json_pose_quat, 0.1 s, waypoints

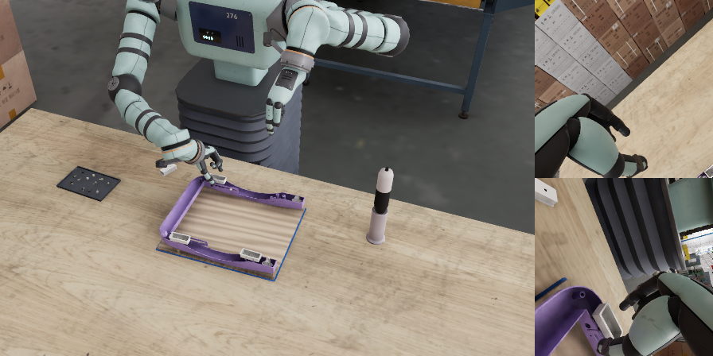R 368 94 62, -7 38 -92, -100 -7 4, 26, tips 13 12 104, 13 66 106, 6 37 62. L 573 340 427, 1 -9 -100, -100 -3 -1, 18, tips 13 -18 105, 13 -60 106, 5 -36 63. Base. Camera 1512 696 1132, -71 -28 -64, -37 93 1
{"right": {"position": [0.368, 0.094, 0.062], "rotation": [0.120, -0.715, 0.671, 0.158], "gripper": 0.026, "thumb": [0.013, 0.012, 0.104], "index": [0.013, 0.066, 0.106], "middle": [0.006, 0.037, 0.062]}, "left": {"position": [0.573, 0.340, 0.427], "rotation": [0.028, 0.717, -0.696, 0.035], "gripper": 0.018, "thumb": [0.013, -0.018, 0.105], "index": [0.013, -0.060, 0.106], "middle": [0.005, -0.036, 0.063]}, "base": [0.000, 0.000, 0.000]}

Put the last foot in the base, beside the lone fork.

{"right": {"position": [0.366, 0.082, 0.081], "rotation": [0.119, -0.715, 0.670, 0.157], "gripper": 0.042, "thumb": [0.013, 0.002, 0.104], "index": [0.013, 0.077, 0.106]}, "left": {"position": [0.559, 0.303, 0.391], "rotation": [0.090, 0.710, -0.689, 0.116], "index": [0.013, -0.061, 0.106], "middle": [0.005, -0.036, 0.062]}}
